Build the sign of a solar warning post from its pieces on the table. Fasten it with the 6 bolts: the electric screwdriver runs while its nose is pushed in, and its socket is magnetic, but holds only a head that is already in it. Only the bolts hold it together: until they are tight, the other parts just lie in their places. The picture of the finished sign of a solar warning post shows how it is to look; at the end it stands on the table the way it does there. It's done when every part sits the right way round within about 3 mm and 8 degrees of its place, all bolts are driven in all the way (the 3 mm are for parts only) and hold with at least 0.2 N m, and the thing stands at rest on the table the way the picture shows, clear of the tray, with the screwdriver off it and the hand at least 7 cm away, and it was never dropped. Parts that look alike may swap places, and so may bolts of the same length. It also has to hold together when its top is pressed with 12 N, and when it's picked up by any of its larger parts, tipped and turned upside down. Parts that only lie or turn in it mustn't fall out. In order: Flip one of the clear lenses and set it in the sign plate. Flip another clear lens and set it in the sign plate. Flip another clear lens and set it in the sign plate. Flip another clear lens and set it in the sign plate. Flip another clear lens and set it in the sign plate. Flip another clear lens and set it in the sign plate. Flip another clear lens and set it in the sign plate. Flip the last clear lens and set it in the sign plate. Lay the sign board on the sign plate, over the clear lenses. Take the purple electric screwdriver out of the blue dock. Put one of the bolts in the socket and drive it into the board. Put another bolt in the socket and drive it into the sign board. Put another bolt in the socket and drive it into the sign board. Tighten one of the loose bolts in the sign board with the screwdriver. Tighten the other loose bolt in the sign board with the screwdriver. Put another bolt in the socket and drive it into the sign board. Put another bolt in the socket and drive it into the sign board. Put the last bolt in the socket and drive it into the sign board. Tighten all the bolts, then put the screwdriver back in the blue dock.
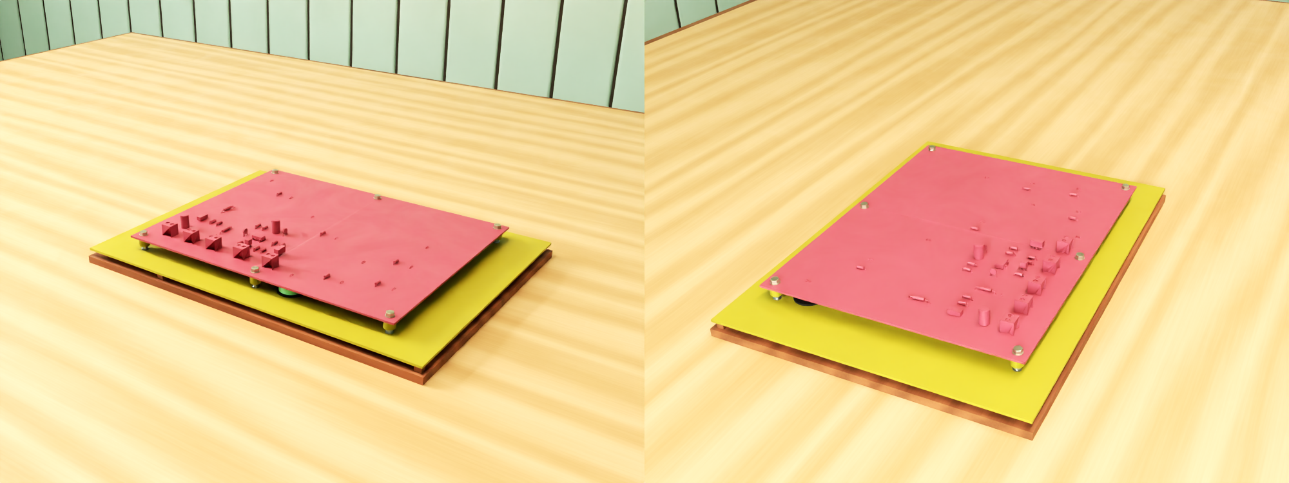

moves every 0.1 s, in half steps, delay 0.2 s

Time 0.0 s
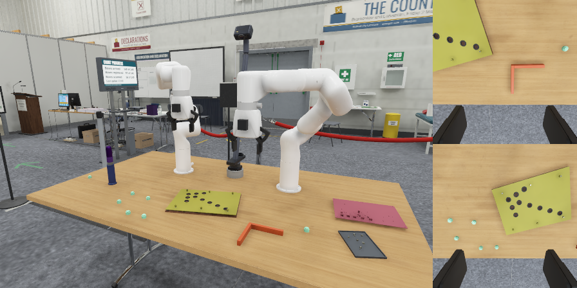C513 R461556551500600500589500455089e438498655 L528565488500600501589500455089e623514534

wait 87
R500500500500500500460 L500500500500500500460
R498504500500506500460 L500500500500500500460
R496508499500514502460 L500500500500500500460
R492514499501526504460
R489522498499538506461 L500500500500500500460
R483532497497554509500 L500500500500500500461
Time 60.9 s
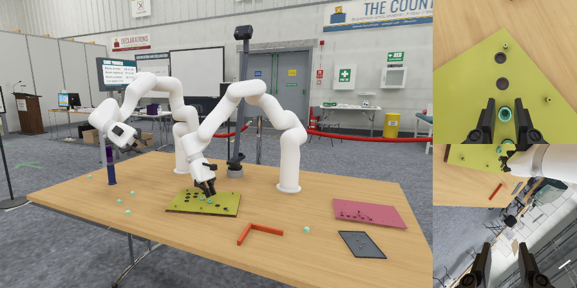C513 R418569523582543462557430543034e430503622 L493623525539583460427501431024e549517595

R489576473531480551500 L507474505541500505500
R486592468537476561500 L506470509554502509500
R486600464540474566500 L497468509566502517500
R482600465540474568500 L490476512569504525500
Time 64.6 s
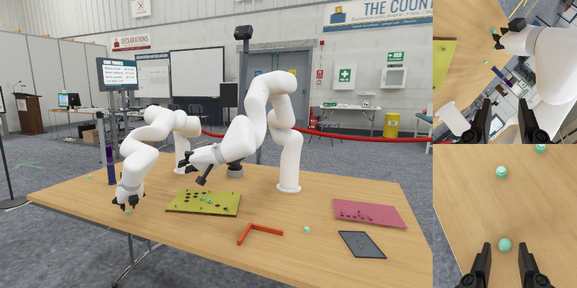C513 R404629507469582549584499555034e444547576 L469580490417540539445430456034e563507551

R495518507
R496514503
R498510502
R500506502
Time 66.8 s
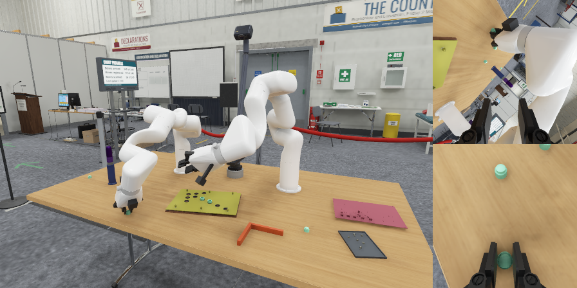C513 R403633509469582549584499555019e445546576 L469580490417540539445430456034e563507551

R512460500494504491500
R528450497489508482500
R544442494481512471500
R562438493472516458500
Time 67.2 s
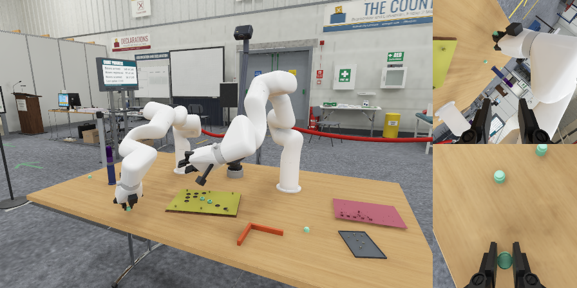C513 R405627509473584546584497554019e444539579 L469580490417540539445430456034e563507551

R578436493467520449500
R588434491463524441500
R598432489461526438500
R595432488460526436500
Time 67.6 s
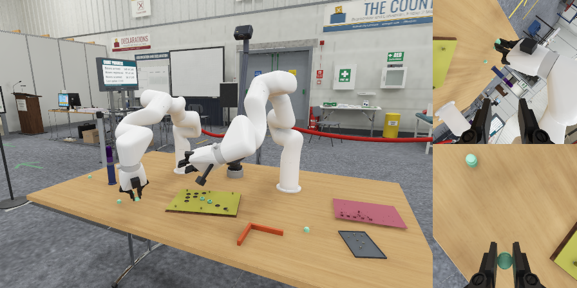C513 R418614507504595530587482546019e440523590 L469580490417540539445430456034e563507551

R595430488460526436500
R596432490460526434500
R594430490460526434500
R587430489463524437500
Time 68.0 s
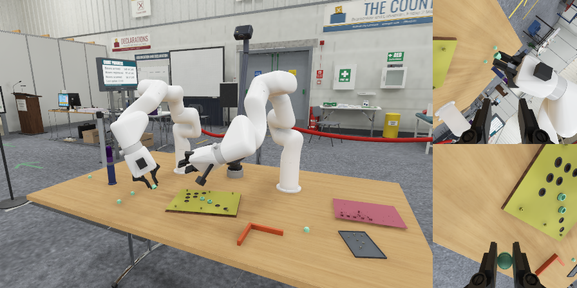C513 R441598505553585495579453539019e437510604 L469580490417540539445430456034e563507551

R579432488465522441500
R565440489471518450500
R550456493477514461500
R533468494483510472500
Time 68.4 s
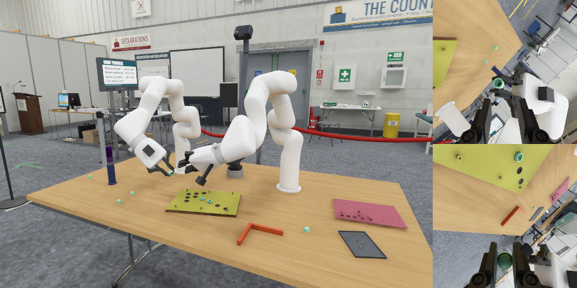C513 R457585503578554469563434541019e437505614 L469580490417540539445430456034e563507551

R522482498491506483500
R508492499
R502498500499500496500
hold
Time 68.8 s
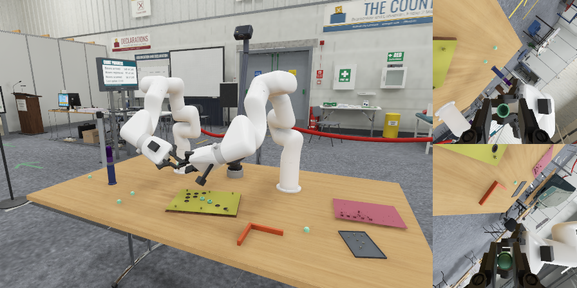C513 R461580502582541461556429544019e437504616 L469580490417540539445430456034e563507551

hold
hold
hold
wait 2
L498500502
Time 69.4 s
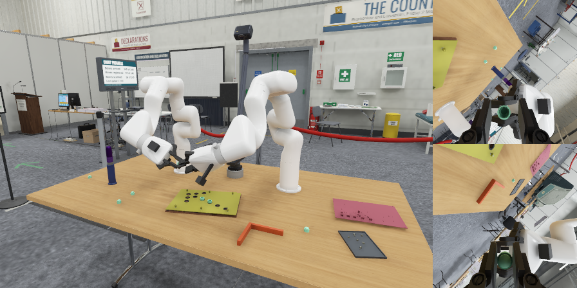C513 R462580502583540461555429544019e437504615 L469580490417540539445430456034e563507551

L497500505
L492502510
L489502516
L485502521
L487500517
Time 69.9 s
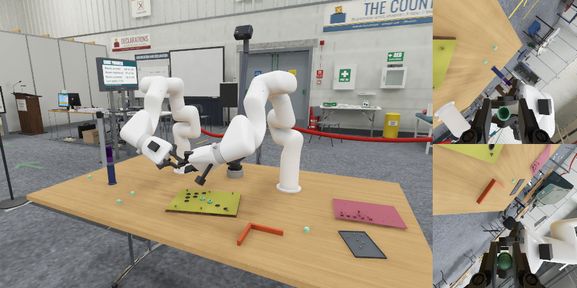C513 R462580502583540462555429544019e437504615 L468580492417540539445430455034e563507552

L490502510
hold
hold
L500500500500500500476
